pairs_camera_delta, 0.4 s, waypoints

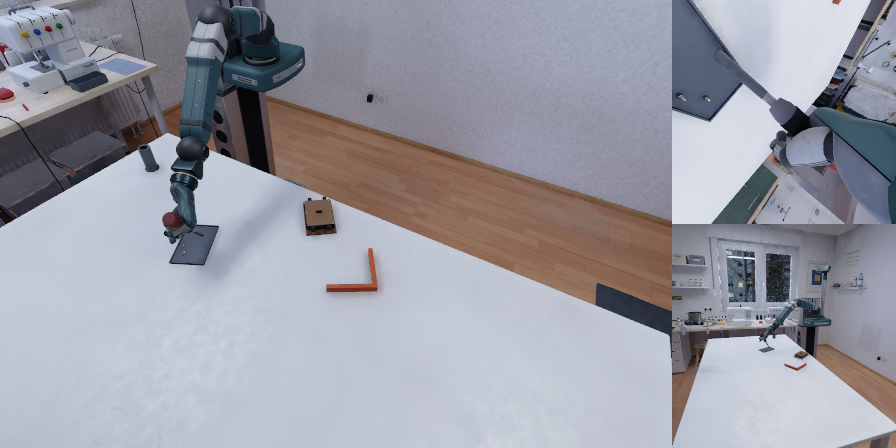R -432 35 874, -70 70 -14, 70 65 -28, 0, tips 35 65 102, 20 40 65, 5 40 64. Base. Camera 780, 2 -70 -71

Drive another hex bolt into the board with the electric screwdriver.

position x=-15 y=-16 z=-9 rotation rx=-15.6 ry=-1.1 rz=+2.1 thumb thumb_x=+0 thumb_y=+1 thumb_z=+0 index index_x=+2 index_y=+9 index_z=-6 middle middle_x=+0 middle_y=+6 middle_z=-3 | base forward=+0 left=+0 turn_left=+0.0
